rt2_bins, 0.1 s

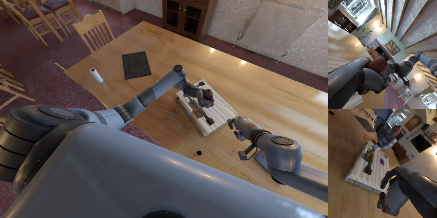R 379 -234 126, 16 -15 -98, 85 52 6, 1, tips 17 34 107, 25 59 109, 6 44 75, -13 40 67. L 398 -80 207, -91 -42 2, -42 91 -1, 0, tips 38 -57 106, 24 -36 71, 6 -35 71, -12 -31 66. Base. Head 21 62. Camera 111 23 648, 43 17 -88, 36 -93 0

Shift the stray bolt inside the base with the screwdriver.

0 128 128 128 128 128 128 253 128 128 128 128 128 128 128 128 128 128 128 128 128 128 128 128 128 128 255 128 128 128 128 128 128 128 128 128 128 128 128 128 128 128 128 128
